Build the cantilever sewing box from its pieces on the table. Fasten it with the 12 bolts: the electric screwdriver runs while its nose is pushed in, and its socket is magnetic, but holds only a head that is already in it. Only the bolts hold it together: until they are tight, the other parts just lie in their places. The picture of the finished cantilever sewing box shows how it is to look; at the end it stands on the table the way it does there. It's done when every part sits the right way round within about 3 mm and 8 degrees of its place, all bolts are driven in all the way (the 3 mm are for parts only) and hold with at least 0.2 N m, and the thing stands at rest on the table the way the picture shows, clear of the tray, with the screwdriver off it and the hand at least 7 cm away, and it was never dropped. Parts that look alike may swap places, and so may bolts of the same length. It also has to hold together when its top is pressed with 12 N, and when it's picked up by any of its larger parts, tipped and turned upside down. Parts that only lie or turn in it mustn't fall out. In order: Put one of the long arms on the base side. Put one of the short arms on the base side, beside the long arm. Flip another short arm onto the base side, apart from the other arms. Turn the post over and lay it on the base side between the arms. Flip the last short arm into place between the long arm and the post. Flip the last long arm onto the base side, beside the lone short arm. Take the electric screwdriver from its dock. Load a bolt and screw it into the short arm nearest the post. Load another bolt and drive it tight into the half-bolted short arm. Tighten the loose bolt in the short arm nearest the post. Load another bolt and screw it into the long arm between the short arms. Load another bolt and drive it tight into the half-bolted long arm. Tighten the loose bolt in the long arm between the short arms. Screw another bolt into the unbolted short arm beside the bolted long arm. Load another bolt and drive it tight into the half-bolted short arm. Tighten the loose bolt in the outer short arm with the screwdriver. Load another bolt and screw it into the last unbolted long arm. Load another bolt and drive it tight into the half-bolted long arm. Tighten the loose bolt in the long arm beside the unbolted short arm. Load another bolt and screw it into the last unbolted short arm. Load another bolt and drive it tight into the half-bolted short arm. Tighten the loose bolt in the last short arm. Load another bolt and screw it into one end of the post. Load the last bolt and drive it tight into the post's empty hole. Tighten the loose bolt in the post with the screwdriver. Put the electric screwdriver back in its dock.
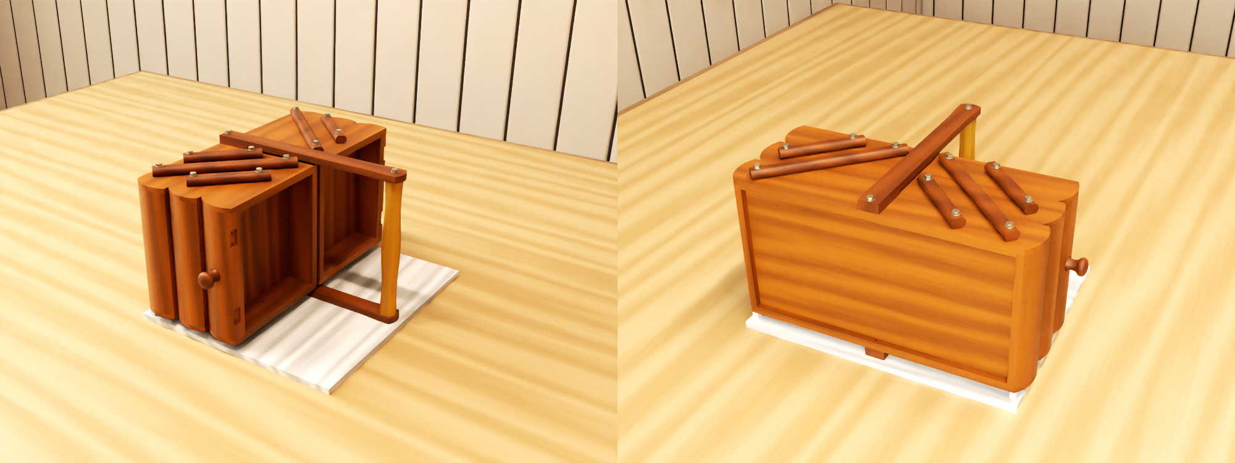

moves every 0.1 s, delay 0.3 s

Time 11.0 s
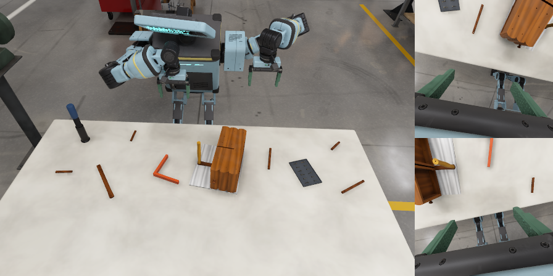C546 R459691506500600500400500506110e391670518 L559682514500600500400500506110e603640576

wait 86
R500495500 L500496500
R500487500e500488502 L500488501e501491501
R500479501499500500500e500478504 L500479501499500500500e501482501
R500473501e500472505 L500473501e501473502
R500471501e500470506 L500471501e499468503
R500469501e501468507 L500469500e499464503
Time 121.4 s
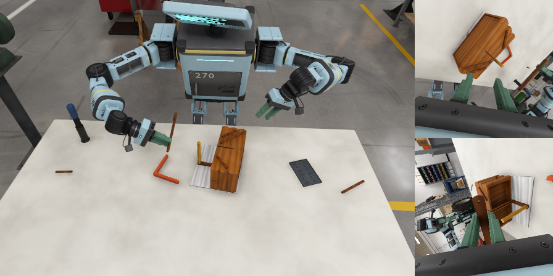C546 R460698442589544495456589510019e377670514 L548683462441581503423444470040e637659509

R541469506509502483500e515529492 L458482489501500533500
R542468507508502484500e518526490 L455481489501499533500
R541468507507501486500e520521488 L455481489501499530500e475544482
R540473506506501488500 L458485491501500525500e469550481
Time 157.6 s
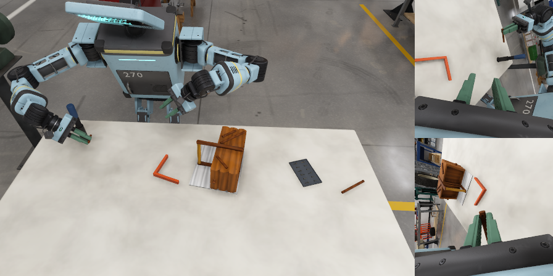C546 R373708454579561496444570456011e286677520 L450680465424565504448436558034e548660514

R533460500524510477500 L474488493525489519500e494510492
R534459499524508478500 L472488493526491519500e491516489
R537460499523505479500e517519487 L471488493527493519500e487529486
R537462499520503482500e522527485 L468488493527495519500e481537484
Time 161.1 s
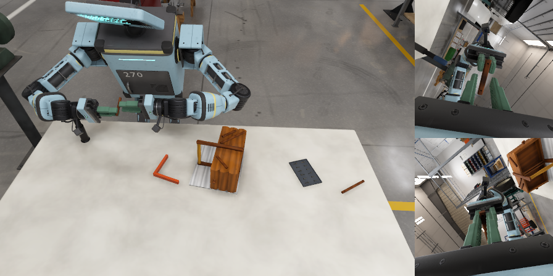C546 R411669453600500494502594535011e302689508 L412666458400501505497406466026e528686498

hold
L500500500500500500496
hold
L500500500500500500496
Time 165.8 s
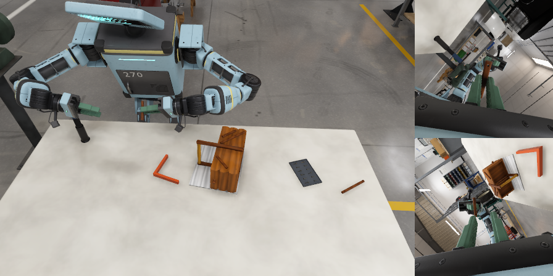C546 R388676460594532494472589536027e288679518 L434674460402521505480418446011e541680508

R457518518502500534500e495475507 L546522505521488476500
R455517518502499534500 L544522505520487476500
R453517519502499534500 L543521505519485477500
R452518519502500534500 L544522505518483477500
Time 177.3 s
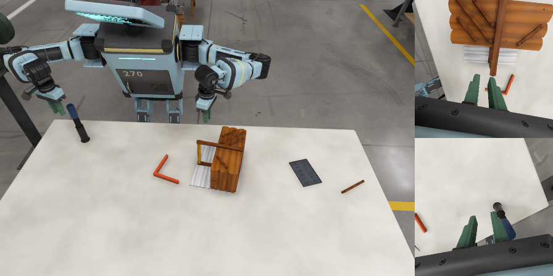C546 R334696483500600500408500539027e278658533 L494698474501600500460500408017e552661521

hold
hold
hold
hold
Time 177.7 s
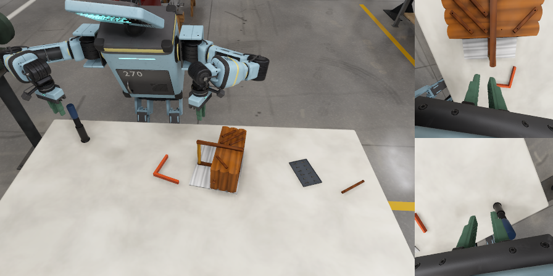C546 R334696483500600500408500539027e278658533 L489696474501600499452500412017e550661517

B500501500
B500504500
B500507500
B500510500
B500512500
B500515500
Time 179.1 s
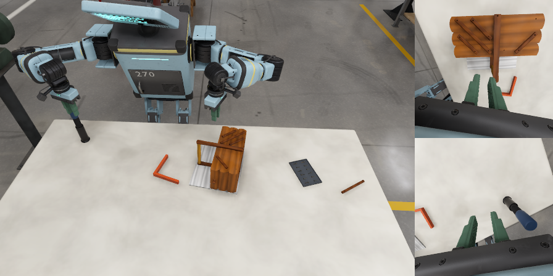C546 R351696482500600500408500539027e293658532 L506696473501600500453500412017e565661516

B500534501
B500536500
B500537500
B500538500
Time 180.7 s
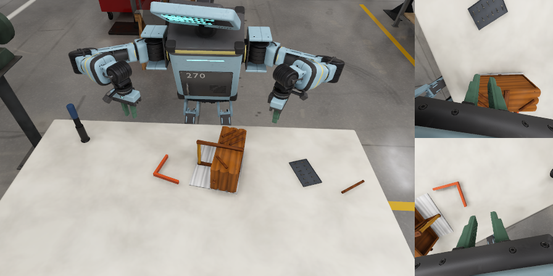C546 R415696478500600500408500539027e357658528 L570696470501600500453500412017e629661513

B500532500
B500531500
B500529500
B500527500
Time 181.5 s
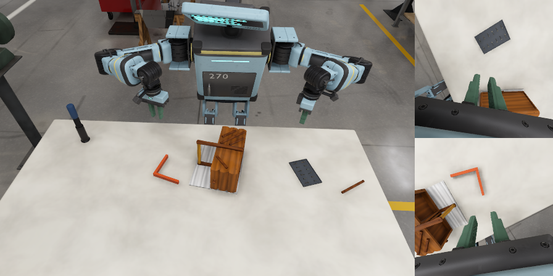C546 R443696476500600500408500539027e385658526 L598696468501600500453500412017e657661512

B500514500
B500512500
B500509500
B500506500
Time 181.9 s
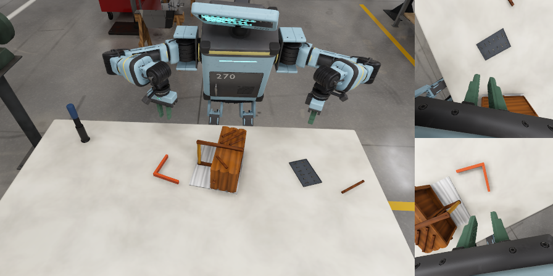C546 R451696476500600500408500539027e394658526 L606696468501600500453500412017e666661511

hold
hold
hold
hold
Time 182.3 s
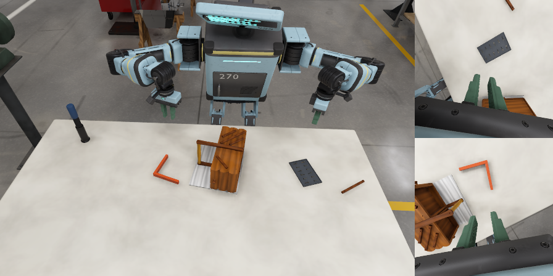C546 R455696476500600500408500539027e398658526 L610696468501600500453500412017e670661511

hold
hold
hold
hold
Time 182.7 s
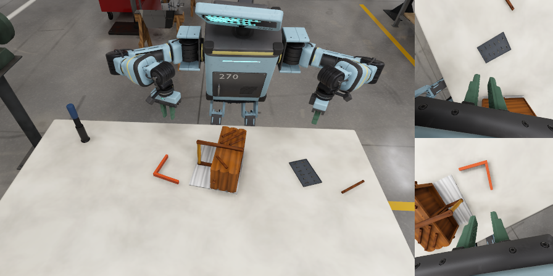C546 R454696476500600500408500539027e398658526 L609696468501600500453500412017e670661511

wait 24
L504497497
L509494493
L517502487500497500500
L523516483500493500506
L528527479500488500500
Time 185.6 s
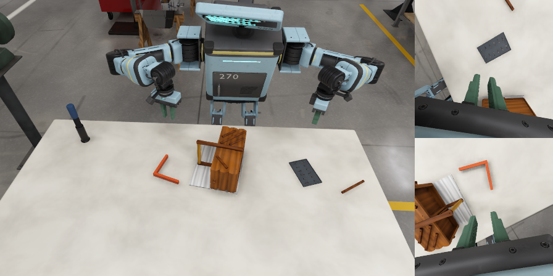C546 R454696476500600500408500539027e398658526 L610695467501600500453500412017e670661511

L530531477500485500509
L529532478500483500500
L528532479499482499508
L527531480499482499500
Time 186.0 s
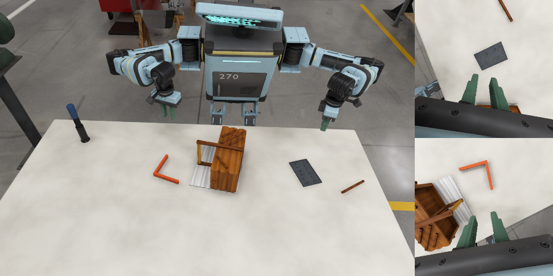C546 R454696476500600500408500539027e398658526 L619701460501600500462500407023e672663514

L525530481499482500507
L524530481500482500500
L524529482500482500506
L524529482499482500500e497505495
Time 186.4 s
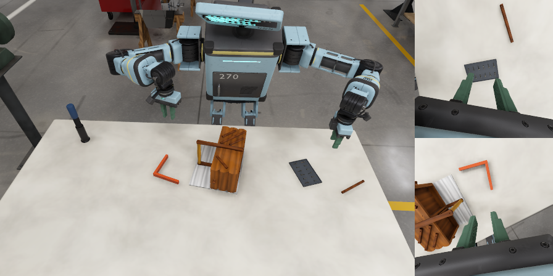C546 R454696476500600500408500539027e398658526 L631714451501600500487500401040e673667516

L525531482499482500500
L526533481499482499500
L527535480500483499500
L526535480500485500500
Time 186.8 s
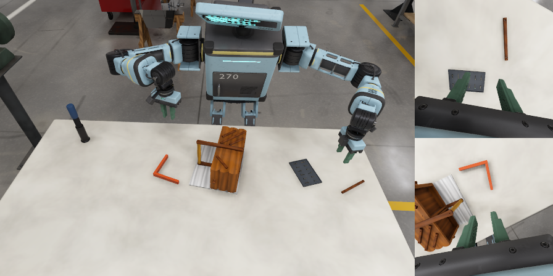C546 R454696476500600500408500539027e398658526 L642728443501600501515501401053e672670514

L524533482499488500504
L517527487499492500500
L510521491499496500497
L505513495
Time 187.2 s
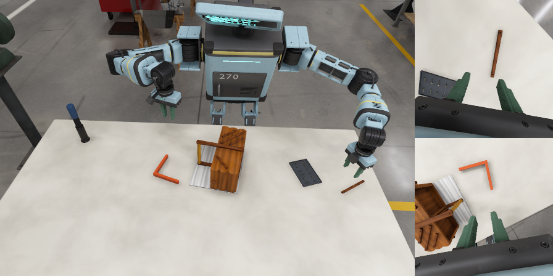C546 R454696476500600500408500539027e398659526 L654742435501600501539501408053e668675509

L502505498500499499500
hold
L499500500500500500500
L500500500
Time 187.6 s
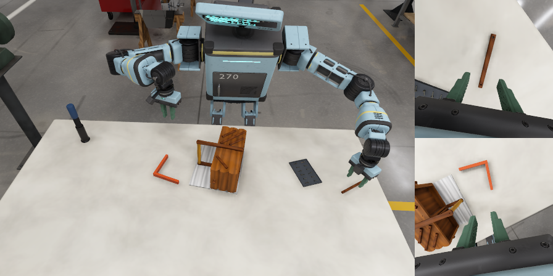C546 R454696476500600500408500539027e398659526 L659752431500600501546500411054e664680506

hold
hold
hold
hold
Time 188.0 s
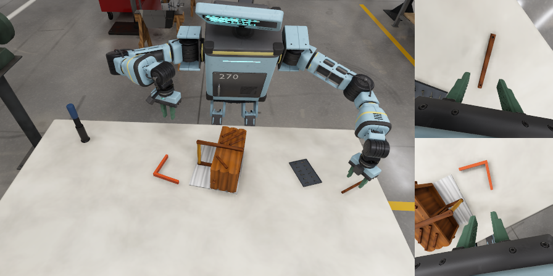C546 R454696476500600500408500539027e398659526 L659752430501600501546500411054e664680505

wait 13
L501501501500500500503
L505505503
L510510505500500500496
L514514507
L516515508500501500496
L515514508
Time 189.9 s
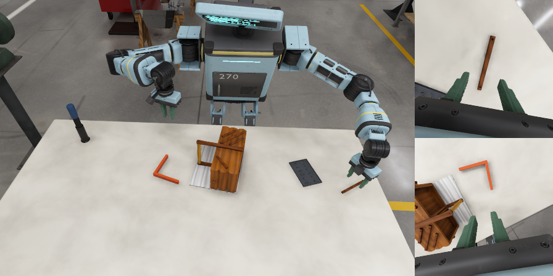C546 R454696476500600500408500539027e398659526 L660753431501600501546500411056e664680506

L512514506499500500496
L508513504
L506512503500500500496e499501499
L502510501
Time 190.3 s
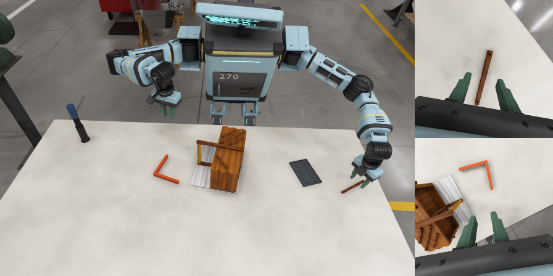C546 R454696476500600500408500539027e398659526 L667760434501600501546500411045e665682508

L500508500500500500496
L500506500
L500501500500500500496
hold
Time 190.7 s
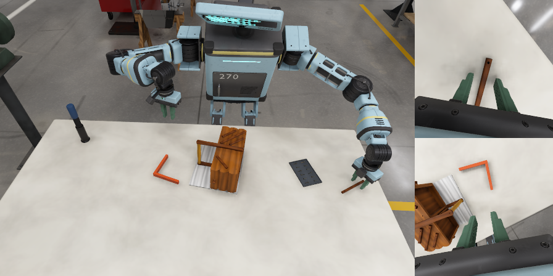C546 R454696476500600500408500539027e398658526 L669765435501600500546500411037e665683508

L500500500500500500496
hold
L500500500500500500496
hold
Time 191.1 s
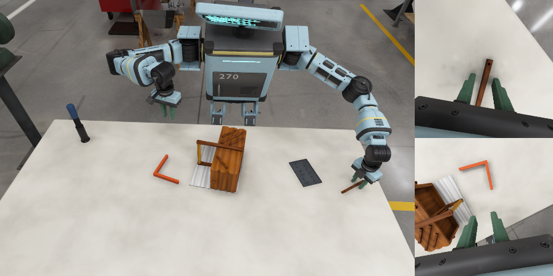C546 R454696476500600500408500539027e398658526 L669765436501600501546500411029e665684508

L500500500500500500496
hold
L500500500500500500496
L500500500
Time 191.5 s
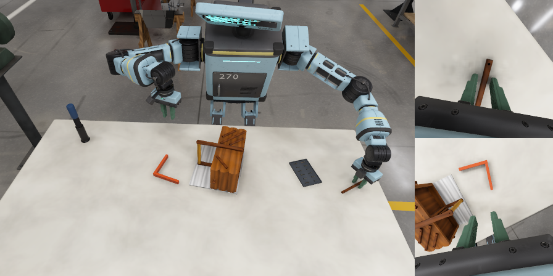C546 R454696476500600500408500539027e398658526 L669765436501600501546500411021e665684508

L500500500500500500496
hold
L500500500500500500497
hold
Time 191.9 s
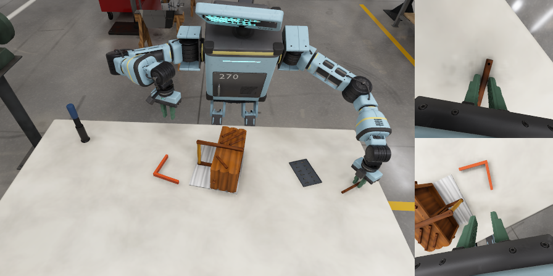C546 R454696476500600500408500539027e398658526 L669765435501600501546500411013e665684508

L500500500500500500497
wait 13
R500500500500500500506
L497493500
L493484500
L484475501500503502500
L474471503500505506500
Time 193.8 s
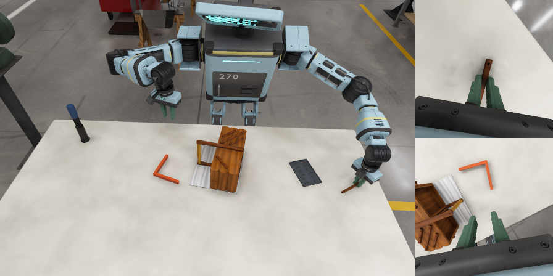C546 R454696476500600500408500539033e398658526 L669765436501600501546500411011e665684508

L464469503500508509500
L459468503500510511500
L455470503499511513500
L456471503499511514500e503492502
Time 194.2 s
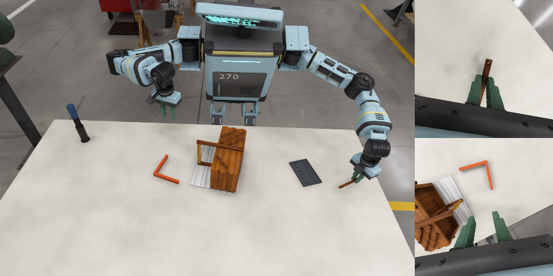C546 R454696476500600500408500539033e398658526 L662756436497600500542502409011e667680510

L457472503499512515500
L459473503498512515500
L461474503496512515500
L462476503496512515500
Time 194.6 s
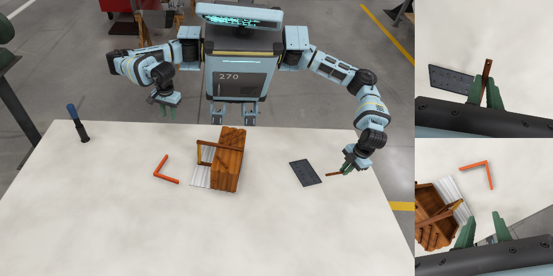C546 R454696476500600500408500539033e398659526 L643743437479598501527506404011e669677512

L463477503496511514500
L464477503495511514500
L464477503494511515500
L464478503494510515500
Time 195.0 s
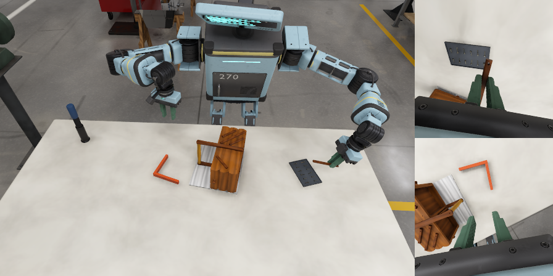C546 R454696476500600500408500539033e398659526 L626731439459591502507505400011e670676512

L465478502494510515500e498501497
L466478502493509515500
R506496498500500498500 L466478502492509514500
R514491495500501495500 L467478502491509514500
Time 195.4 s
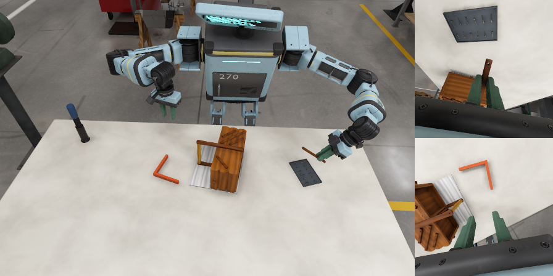C546 R454696476500600500408500539033e398659526 L610722440441581503491497400011e669677512

R525487490500503488500 L467477502491508515500
R535485487500504481500 L466478503491507515500
R541484485500506475500 L465477503491507515500
R544483484500507470500e501505498 L465477503491507514500
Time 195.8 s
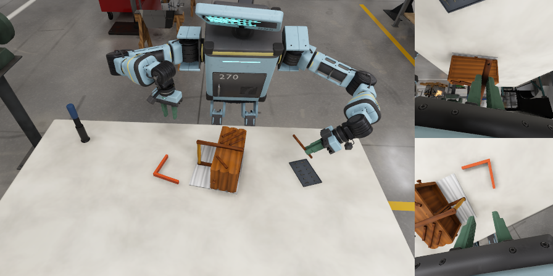C546 R457694475504600500408504540033e399658524 L596712441426567504479482404011e668678510

R544483484501507468500 L465476503490506514500
R542482485502506467500 L464476504489505515500
R541483486502506467500 L463476503489504515500e490510492
R540482486503506467500 L462475502489504515500
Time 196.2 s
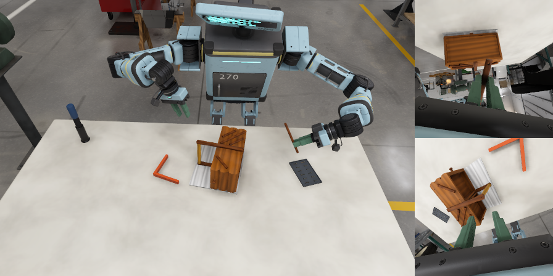C546 R474687469538593498419534547033e401660521 L581702443413550505475464410011e665682508

R539482486504505466500 L460473502489504515500
R539483485504504466500 L458474503489503515500
R541481485504503467500 L456472503489502514500
R544480485505502468500e518532483 L455473503490501513500
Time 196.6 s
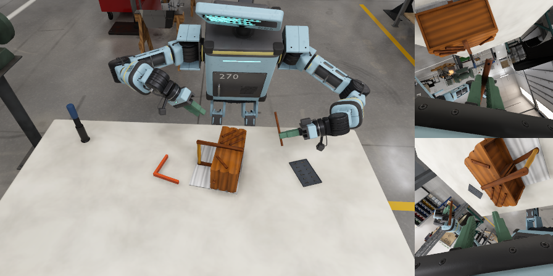C546 R492679462576565496448565555033e401666520 L564691444405530504479445419011e661686504

R543483486505502471500 L457474502491501512500
R540486488504501477500 L460477502492500510500e476507483
R534492492502501486500e524527482 L467484503495500506500
R527496496 L475490503498500503500
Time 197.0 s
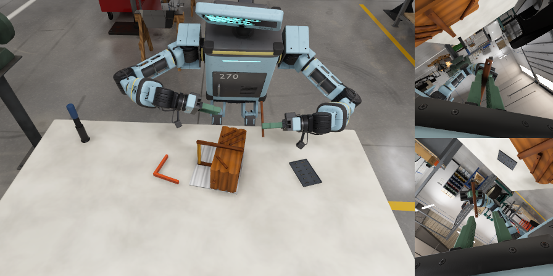C546 R510671456597522495485577562033e406678514 L545679445401510505489429430011e651693497

R515498499 L486495501
hold
L499501500
R500500500 L500500500
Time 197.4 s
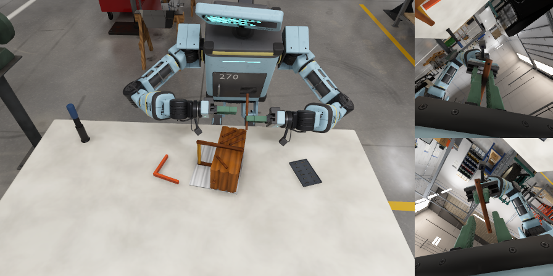C546 R524667452600500494503576565033e416688507 L531671446400501505496423436011e642695491

hold
hold
hold
hold
hold
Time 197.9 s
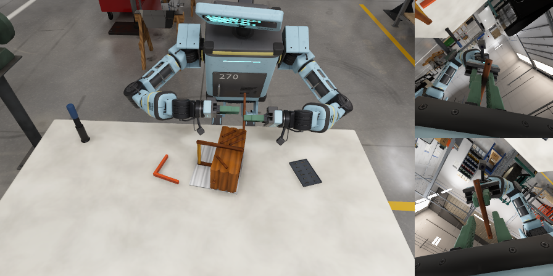C546 R526667452600500494504576564033e417688506 L529671446400500505497423436011e641695490

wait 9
R502500500500500500496
R507501500
R511501499500499500496
R513501499
R512501499500500500496
R507500499
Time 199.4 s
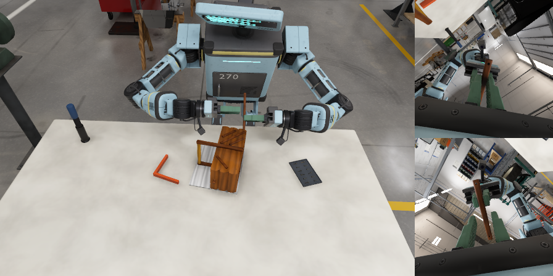C546 R527667452600500494504576564029e417688505 L529671446400501505497423436011e641695491

hold
hold
R499500501500500500496
hold
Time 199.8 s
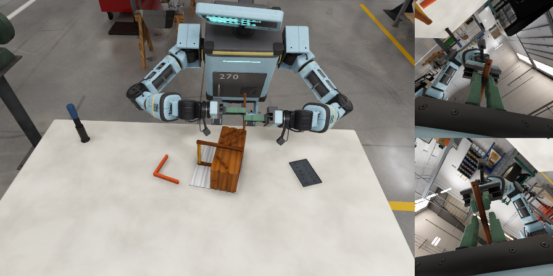C546 R532667451600500495503576564021e420688503 L530671446400500505497423436011e641695491

R500500500500500500496
hold
R500500500500500500496
R500500500
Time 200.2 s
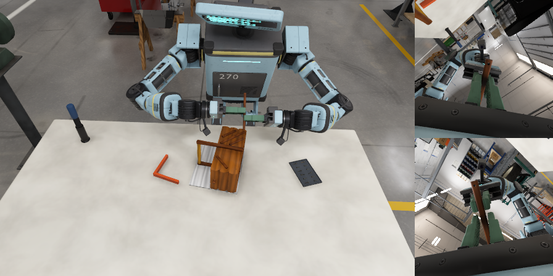C546 R531667452600500495503576564017e420688503 L529671446400500505497423436011e641695491

R500500500500500500497
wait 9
L500500500500500500517
hold
hold
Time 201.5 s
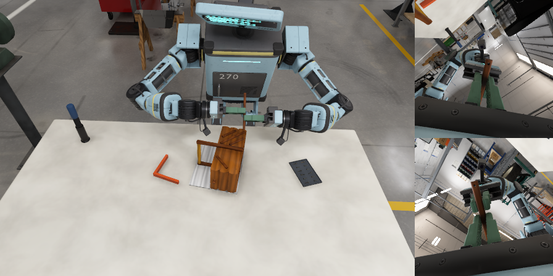C546 R531667451600500495503576564011e420688503 L529671446400500505497423436011e641695491

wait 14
R499500500 L501500500
R491502500 L508501501
R483505499499500501500 L518502501500500499500
R480516497493499509500 L529504504499500494500
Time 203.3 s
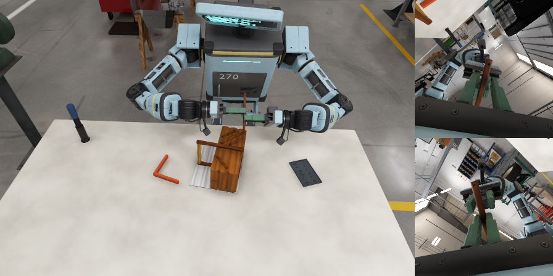C546 R531667451600500495503576564011e420688503 L529671446400500505497423436028e641695491

R481527495487498518500 L537507507499500487500
R487531494482497524500 L544512510499500479500
R492532493481495526500 L547518511499500473500
R495530494481493527500 L547519512498500469500
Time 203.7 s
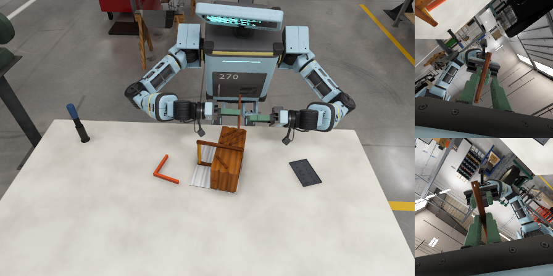C546 R525670451600505495499579561011e417688505 L537672447400504505494423436028e646694494

R496528495481491527500 L546518513499501467500e521462512
R496526494482489527500 L545517514499501467500
R496526494484487528500e515475483 L545516514499500467500
R496526494485486528500 L545517514498500466500
